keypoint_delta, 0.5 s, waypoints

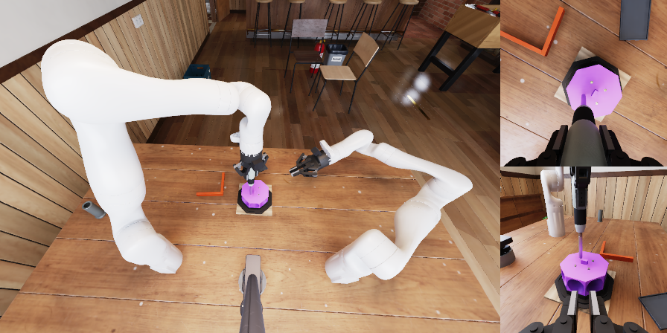R 203 659 491, -90 33 -28, -30 0 95, 12. L 4 576 420, 0 100 0, 89 0 45, 34. Camera 819, 0 79 62, 100 0 0

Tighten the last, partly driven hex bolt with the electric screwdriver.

R500500500 L500505500492501496509501505
